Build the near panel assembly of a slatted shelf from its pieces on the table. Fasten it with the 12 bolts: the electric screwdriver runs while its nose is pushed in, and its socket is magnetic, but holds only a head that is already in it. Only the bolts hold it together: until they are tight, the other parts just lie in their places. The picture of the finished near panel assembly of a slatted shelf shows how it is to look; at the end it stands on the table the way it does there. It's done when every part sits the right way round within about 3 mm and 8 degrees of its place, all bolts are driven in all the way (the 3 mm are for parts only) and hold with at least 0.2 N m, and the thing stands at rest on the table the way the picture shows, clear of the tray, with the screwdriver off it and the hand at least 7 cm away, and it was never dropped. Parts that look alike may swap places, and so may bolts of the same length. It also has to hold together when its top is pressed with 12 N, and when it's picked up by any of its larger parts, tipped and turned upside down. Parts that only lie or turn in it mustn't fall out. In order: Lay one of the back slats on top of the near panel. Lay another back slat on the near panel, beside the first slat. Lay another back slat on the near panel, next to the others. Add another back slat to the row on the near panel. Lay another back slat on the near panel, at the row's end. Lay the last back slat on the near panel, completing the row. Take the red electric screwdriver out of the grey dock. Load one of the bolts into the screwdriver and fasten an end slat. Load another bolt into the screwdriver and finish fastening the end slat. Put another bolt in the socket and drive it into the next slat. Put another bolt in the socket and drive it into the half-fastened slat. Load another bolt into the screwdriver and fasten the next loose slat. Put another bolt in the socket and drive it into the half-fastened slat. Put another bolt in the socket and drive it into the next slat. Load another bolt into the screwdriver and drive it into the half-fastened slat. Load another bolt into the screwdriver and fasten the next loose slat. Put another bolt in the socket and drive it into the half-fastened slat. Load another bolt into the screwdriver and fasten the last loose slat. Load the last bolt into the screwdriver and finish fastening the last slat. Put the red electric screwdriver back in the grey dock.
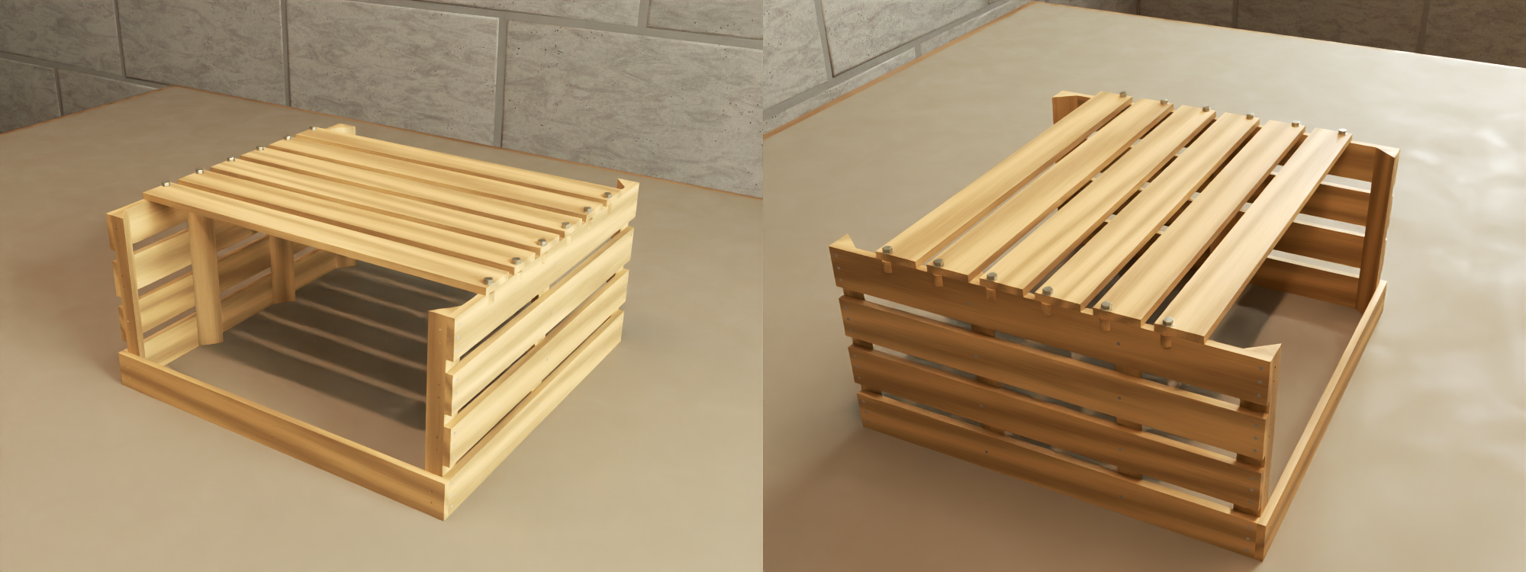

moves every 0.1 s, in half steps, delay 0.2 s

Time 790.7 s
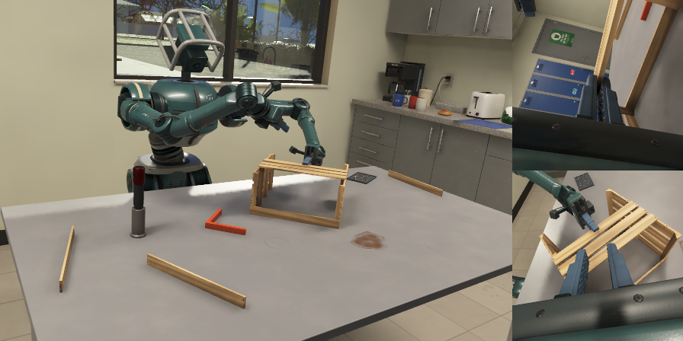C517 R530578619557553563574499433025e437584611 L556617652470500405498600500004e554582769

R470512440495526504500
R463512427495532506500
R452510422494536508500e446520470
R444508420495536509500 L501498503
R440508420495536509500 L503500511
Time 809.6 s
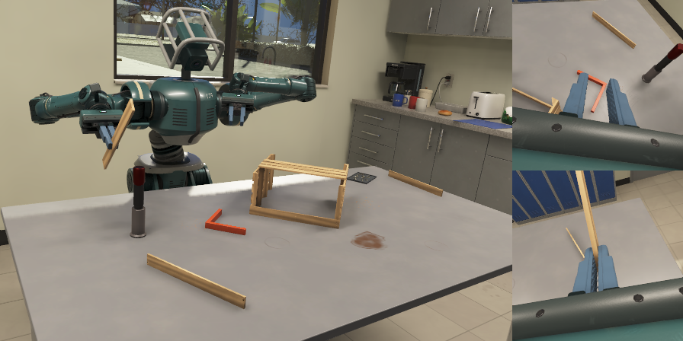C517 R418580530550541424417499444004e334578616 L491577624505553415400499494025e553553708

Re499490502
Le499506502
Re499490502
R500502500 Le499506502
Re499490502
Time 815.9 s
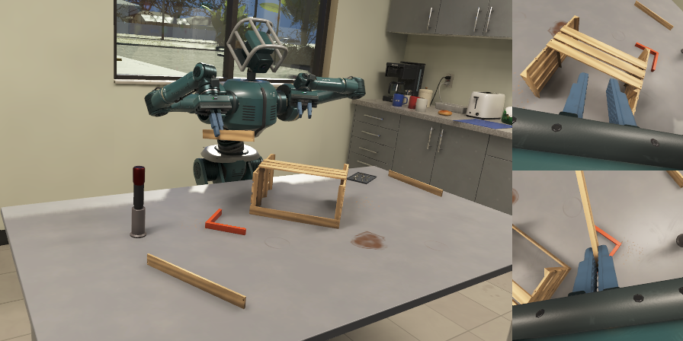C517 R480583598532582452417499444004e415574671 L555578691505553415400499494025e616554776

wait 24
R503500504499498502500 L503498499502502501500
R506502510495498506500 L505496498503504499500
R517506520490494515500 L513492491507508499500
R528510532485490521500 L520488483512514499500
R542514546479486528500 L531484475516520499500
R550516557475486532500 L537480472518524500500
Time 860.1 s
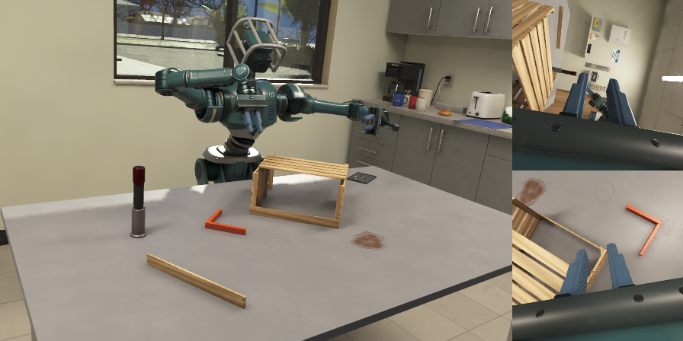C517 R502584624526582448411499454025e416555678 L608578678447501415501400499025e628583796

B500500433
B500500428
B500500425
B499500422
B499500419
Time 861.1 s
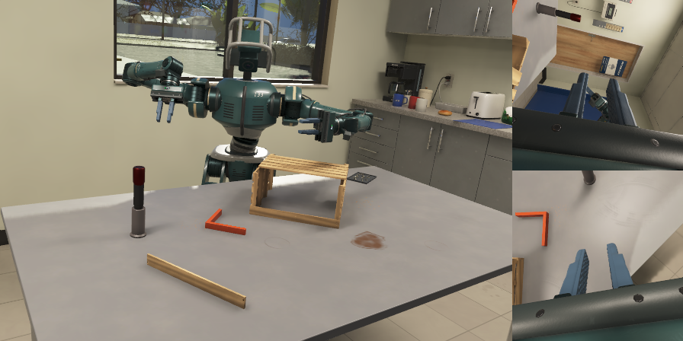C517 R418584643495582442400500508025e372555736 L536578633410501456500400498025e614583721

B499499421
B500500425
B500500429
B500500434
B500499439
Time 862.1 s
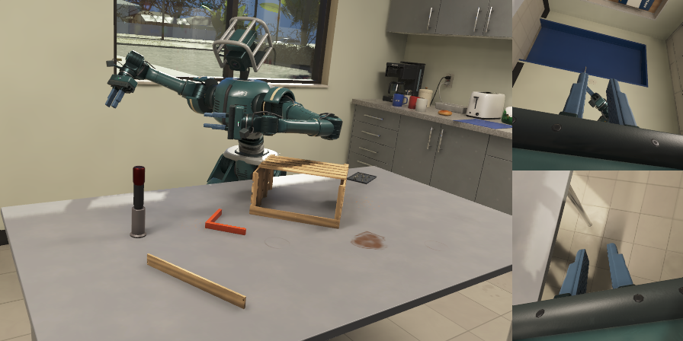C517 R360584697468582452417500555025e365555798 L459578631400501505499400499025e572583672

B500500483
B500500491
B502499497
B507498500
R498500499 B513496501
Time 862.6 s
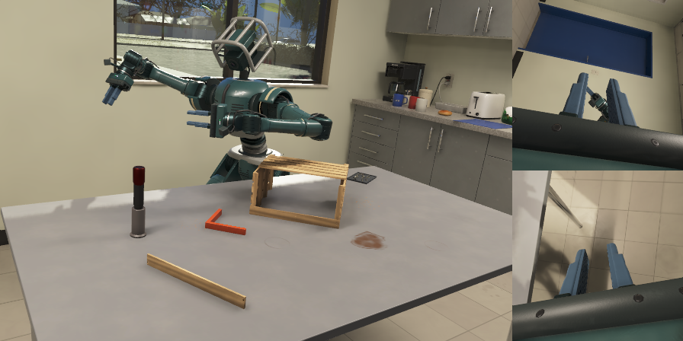C517 R355584707464581454421500561025e366555805 L449578634401501512499400499025e566583667

B520494500
B527492500
B534491500
B539489500
B545487500
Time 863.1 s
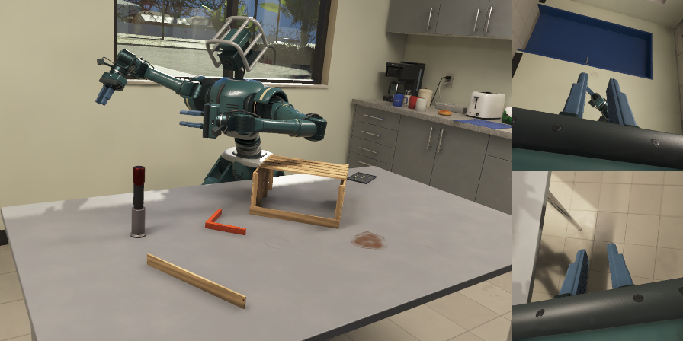C517 R346583701464581454421499561025e356555797 L441578628401501512499400499025e556583660

B550485500
B554484500
B558484500
B562483500
B565481500
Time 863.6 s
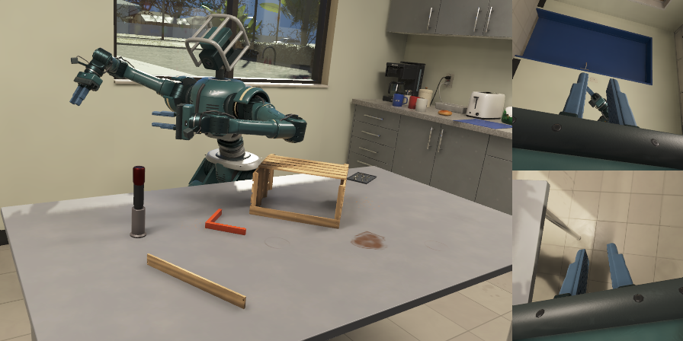C517 R324584685464582454421499561025e333555781 L419578612401501512499400499025e533583644

B567480500
B569480500
B570480500
B570480500
B570480500
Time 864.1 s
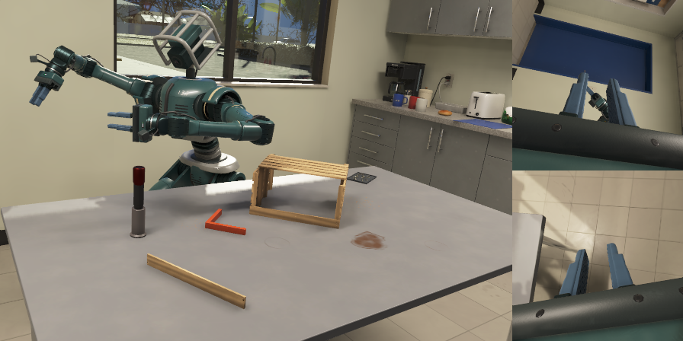C517 R294584663464582454421499561025e302555758 L388578590401501512499400499025e502583621

B569480500
B568481500
B565481500
B562482500
B559483500
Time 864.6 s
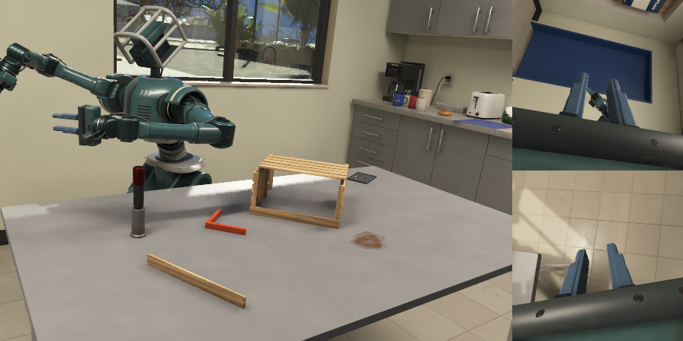C517 R263584640464582454421500561025e271555736 L357578567401501512499400499025e471583599

B555484500
B551485500
B546487500
B540489500
B534490500
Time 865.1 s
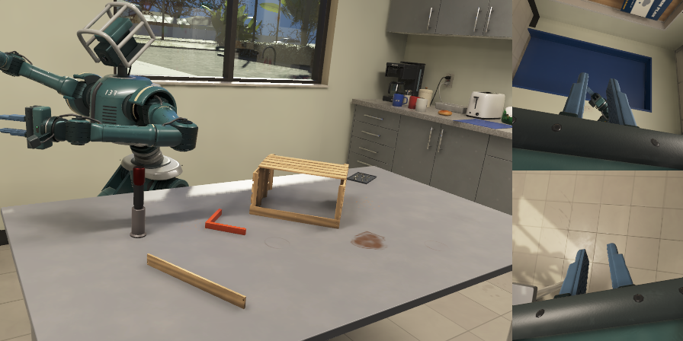C517 R237584622465582454421500561025e247555718 L331578549401501512499400499025e447583581

B528492500
B521494500
B515496500
B508498500
hold
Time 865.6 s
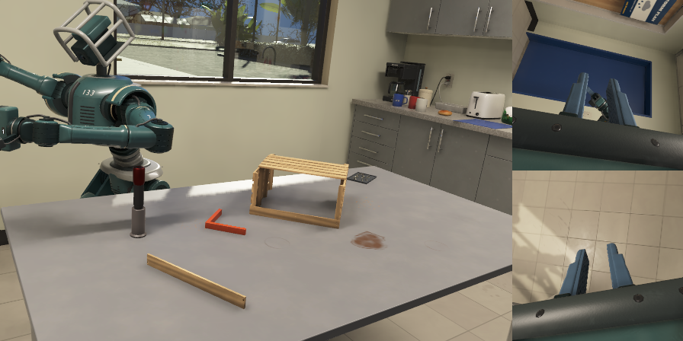C517 R224584612465582454421500561025e235555710 L318579539401501512499400499025e435583573

hold
hold
hold
hold
hold
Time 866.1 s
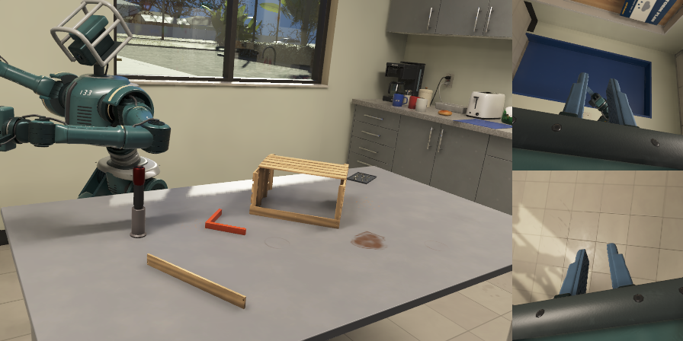C517 R223584611464582454421499561025e235555709 L318578538401501512499400499025e435583572

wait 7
L502500501
L504502505499504497500
L512506513499508493500
L525514526497516487500
L543524540495528479500
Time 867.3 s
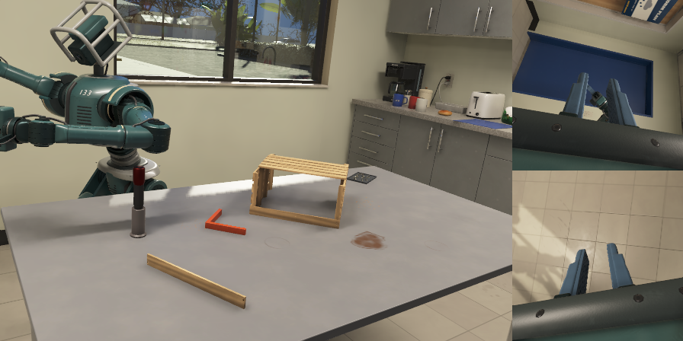C517 R223584611464582454421499561025e235555709 L319579540401503514497400499025e435583573

L563534548491536473500
L581540548489542470500
L592542549487544469500
L595544542486544470500
L596546531485542472500
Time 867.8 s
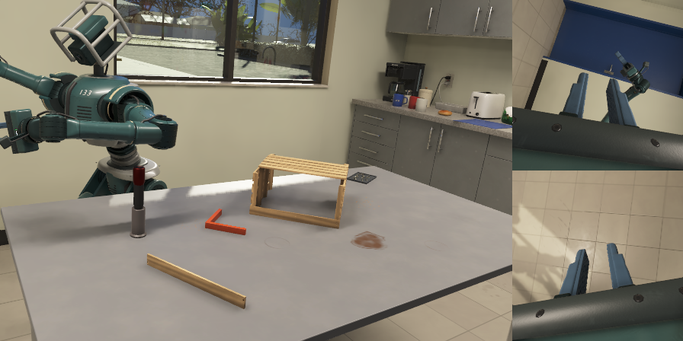C517 R223584611464582454421500561025e235555709 L336588551414528543475404512025e440580576

L598546519481540475500
L600544511480540477500
L604542503480540478500
L606544500479540480500
L604546494478538482500
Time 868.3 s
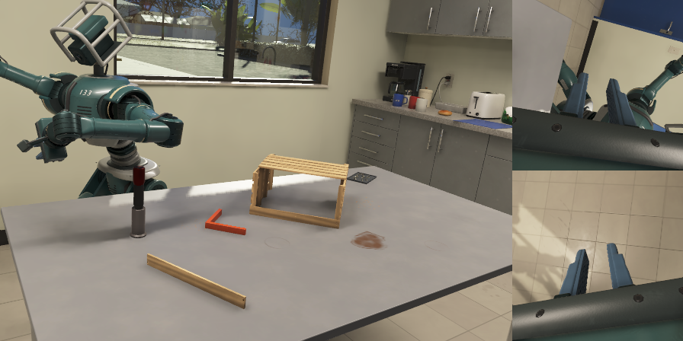C517 R223584611464582454421500561025e235555709 L363599556443554562463416539025e443579578

L600548488477538484500
L597546482476536486500
L597544477475534487500
L596542475476534490500e514486512
Re500500500 L591538472475534492500e514476512
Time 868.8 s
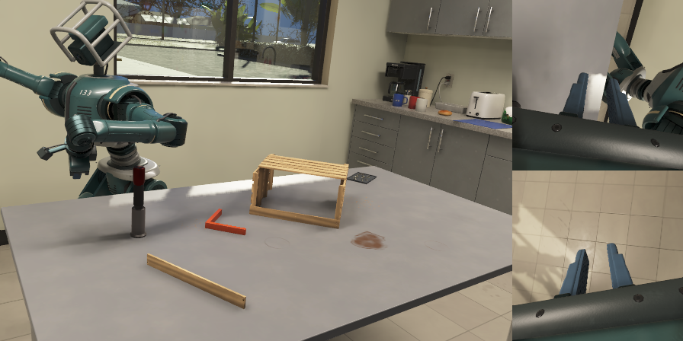C517 R223584611464582454421500561025e235555709 L390611552473573562470432567025e446580580

L585538469477532493500
L591540463474534494500
L589540462473534495500
L583544461472536497500
L581540456471536499500
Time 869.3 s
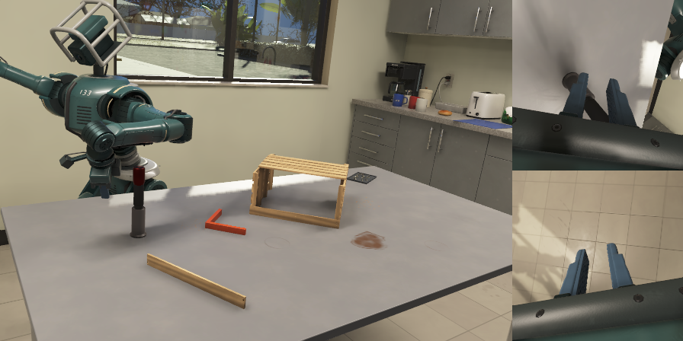C517 R223583611464582454421499561025e235555709 L413622544494587550489450586025e451577584

L578538448470536501500
L577536441471536503500
L577532436470538505500
L578530434470538505500
L573528432471538508500
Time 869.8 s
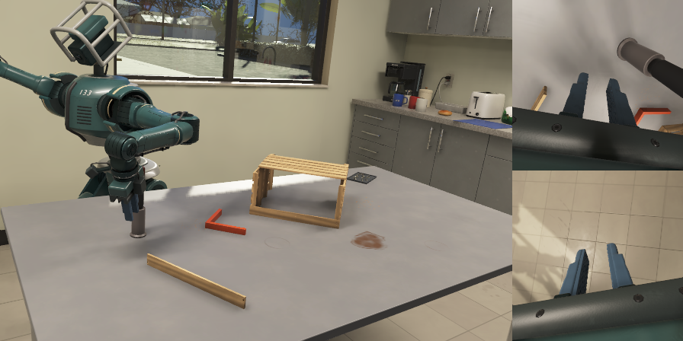C517 R223584611464582454421500561025e235555709 L434631530506597525521474594025e455579588

L567526431472536511500
L554522438477530511500
L537516449482524509500
L519510467488516505500
L507504481492508503500
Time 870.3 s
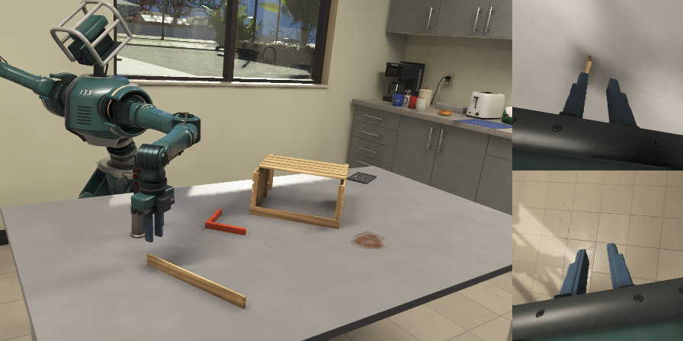C517 R223584611464582454421499561025e235555709 L450638514502600503550496587025e454579587

hold
L501500498
L500500500500500500500
hold
hold
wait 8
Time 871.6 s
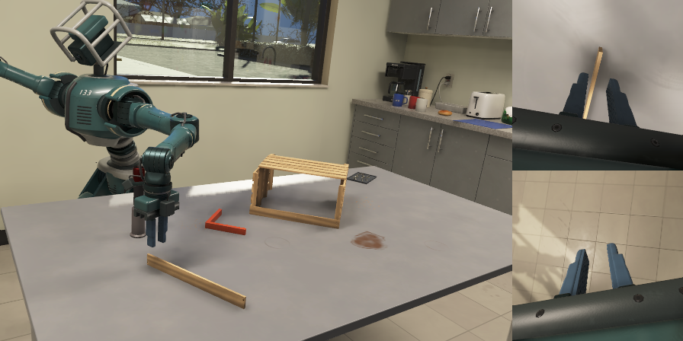C517 R223584611464582454421499561025e235555709 L451638511501600500553500585025e454579587

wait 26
L500502500
L499502502
L499504502
L499504502
L497510501
L496514500
L496520498
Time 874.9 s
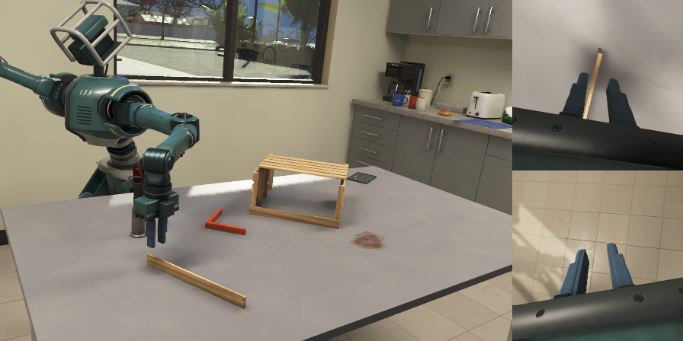C517 R223584611464582454421499561025e235555709 L451639512501600500553500585025e454580587

L497526496
L499534497
L498542499
L498540499
L501534498
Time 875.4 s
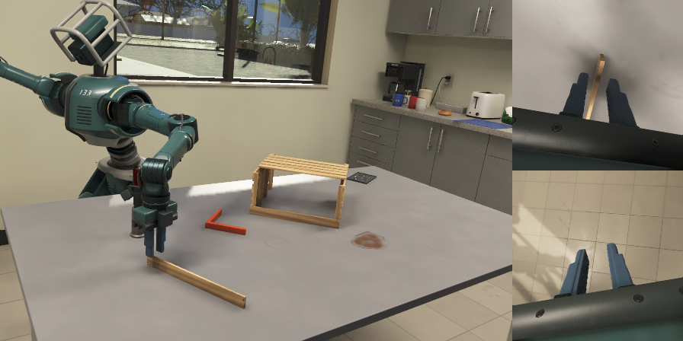C517 R223584611464582454421499561025e235555709 L450648511501600500553500585025e453580586

L502524501
L501516503
L499508502
hold
hold
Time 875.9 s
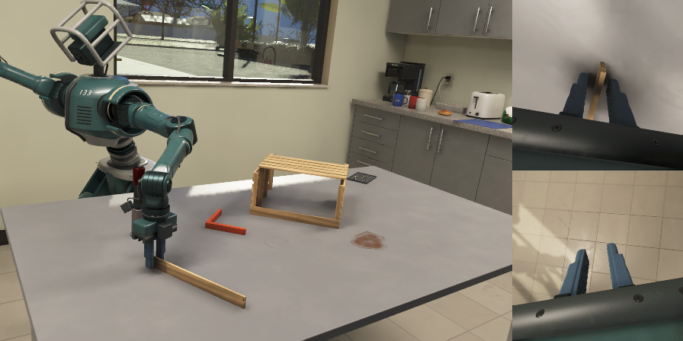C517 R223584611464582454421499561025e235555709 L450654511500600500553500585025e452581585

L500500500500500500475
hold
hold
hold
hold
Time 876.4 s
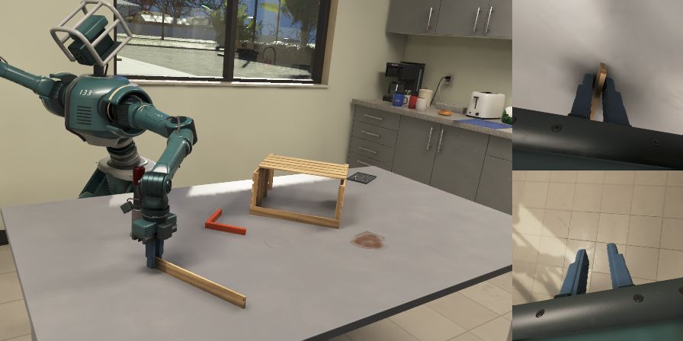C517 R223584611464582454421499561025e235555709 L450654511500600500553500585005e452581585

hold
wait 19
R504500497497498496500 L500494500
R509500491493496492500 L500486500
R522498484486492484500 L500472500
R535494475478486473500 L496458500
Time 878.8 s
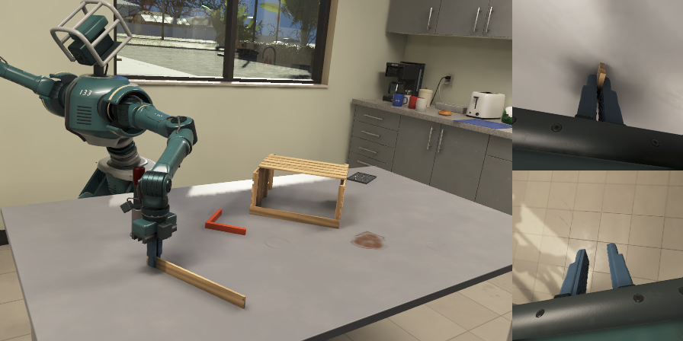C517 R224584611467581452420503560025e234555710 L450652511500600500553500585005e452581585

R554492465470480462500 L487442503
R568488454465476453500 L478434504
R580486449465474449500 L461432507
R583482448466474447500 L444434509
R583482452469474446500 L432434510
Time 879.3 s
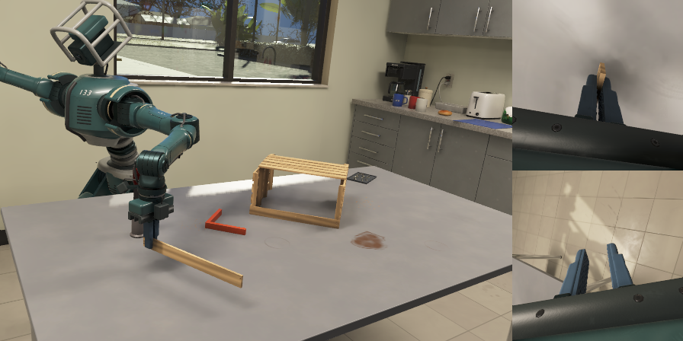C517 R239581601506570429420546538025e232563711 L445637512500600499553500585005e455579587

R582482454471476447500 L427436510
R585480451474474444500e497546462 L426440509
R588476451478474442500 L425444511
R585478451479474440500 L419448513
R579480455483474437500 L415452513503498499500
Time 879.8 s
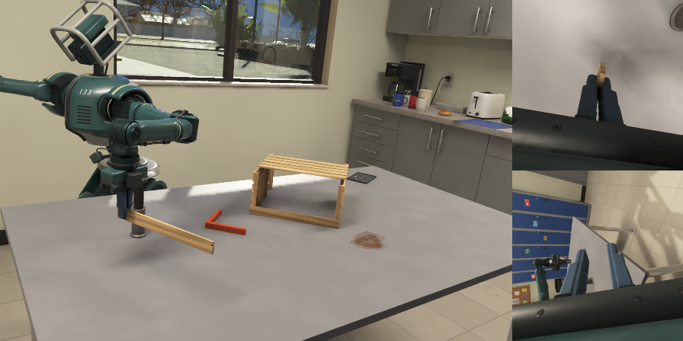C517 R261576588552536423449586506025e231575702 L426620515501600499553500585005e452577585

R570478459487474437500 L414450515505492498500
R562478466489476443500 L416450515511486497500
R548482475491480453500 L417452518516478495500
R533488483494486463500 L415456517522470493500e430474457
R518496491498490477500 L414458519524464492500e422460463
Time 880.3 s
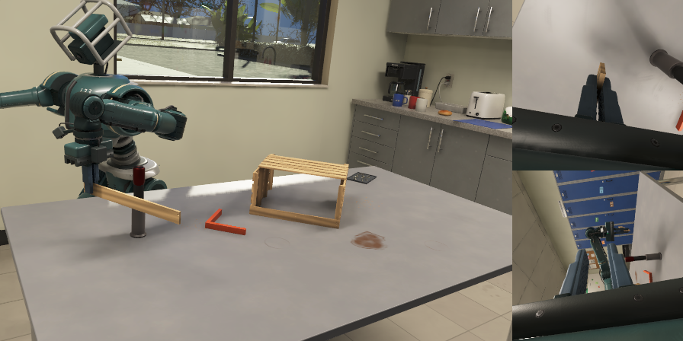C517 R279571578576492435501599489025e237595685 L403607519503600507543493590005e441574576

R508500497499494488500 L411460520527462496500e422444472
L416460520526464498500e424440482
R502496501 L418464521526464498500e426442487
L418470521525462499500e426454491
L411472520526462502500e423464492
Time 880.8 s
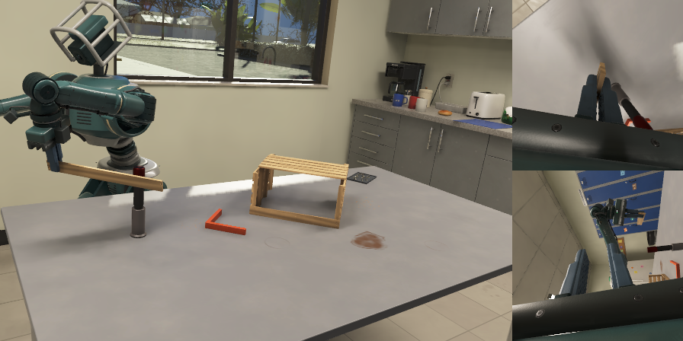C517 R282570577577483439513599488025e239600682 L381596524501595531511469594005e420560569

L408472523529460506500e426474496
L402470524530460506500
L398470524529458510500e442498495
L393472524528458512500
L394470522529456515500
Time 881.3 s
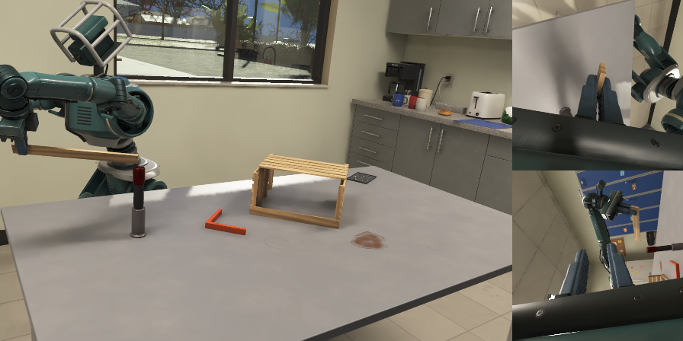C517 R282570576577483439513599488025e239600682 L355589530481583552479445581005e401554568

L393472520528456516500
L393476515526454520500
L392480514526452524500
L392480510525450526500
L394480506523448530500e538508499
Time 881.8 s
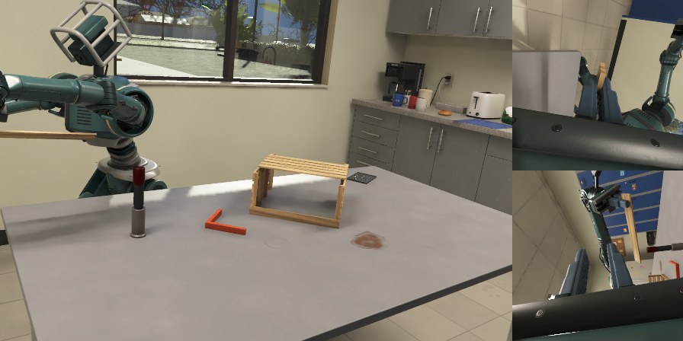C517 R282570577577483439513599488025e239600682 L326582535446564555462423552005e399557567

L395480507519448532500
L402484508516446535500
L410488508513446536500
L423492506510450537500
L436494501506456532500
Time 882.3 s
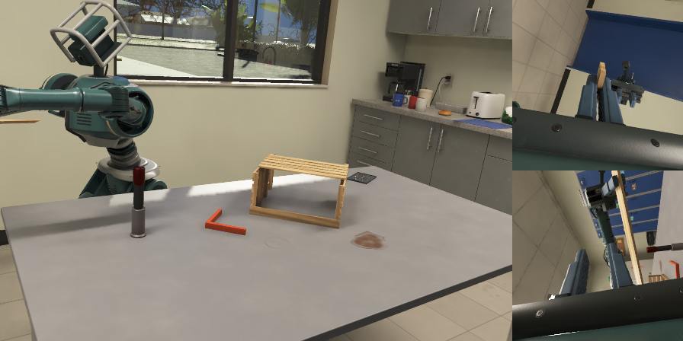C517 R282570576577483439513599488025e239600682 L299578538410534528470406519005e409561566

L452496498503466524500
L472498497501478516500
L487500498498488508500
hold
hold
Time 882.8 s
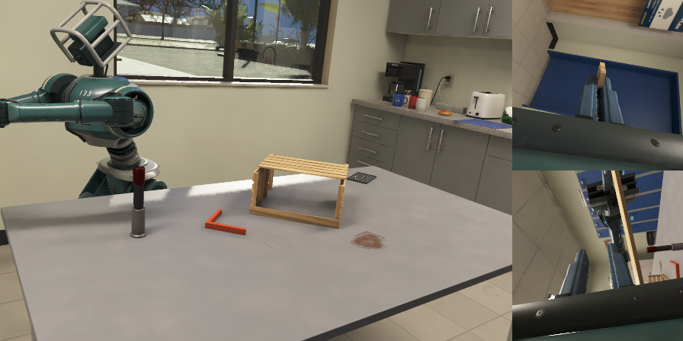C517 R282570576577483439513599488025e239600682 L288577538401515504485402510005e410566565

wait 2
L500500500502500501500
B499500502
B497500510
B493501522
B489502535
